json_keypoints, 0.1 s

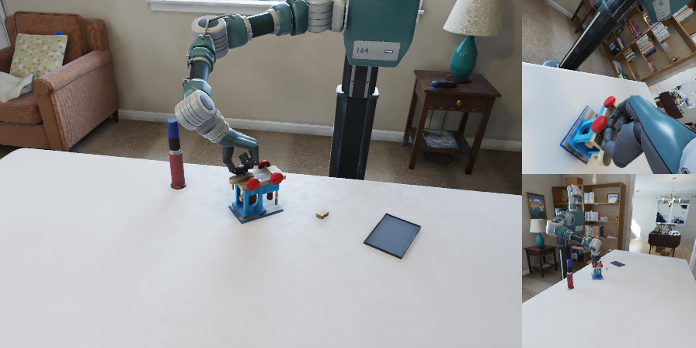R 488 -313 112, 13 17 -98, -63 77 5, 0, tips 18 38 106, 19 52 108, 6 44 70, -10 41 62, -22 40 56. Base. Camera 1398 -135 662, -85 -13 -51, -15 99 1
{"arm": {"points": [472.8, -332.6, 229.4, 494.4, -320.4, 111.5, 481.7, -305.0, 112.5], "thumb": [18.2, 38.4, 106.2], "index": [19.1, 51.9, 107.7], "middle": [6.5, 43.6, 70.0], "ring": [-10.1, 40.7, 61.9], "little": [-21.6, 39.7, 55.8]}, "base": [0.0, 0.0, 0.000]}

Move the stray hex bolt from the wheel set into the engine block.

{"arm": {"points": [472.7, -331.9, 231.8, 494.5, -319.8, 113.9, 481.5, -304.0, 114.9], "thumb": [18.4, 39.0, 106.0], "index": [19.0, 50.9, 106.6], "middle": [6.4, 43.7, 70.3], "ring": [-10.3, 41.2, 62.5], "little": [-20.7, 39.7, 56.4]}, "base": [0.0, 0.1, 0.000]}
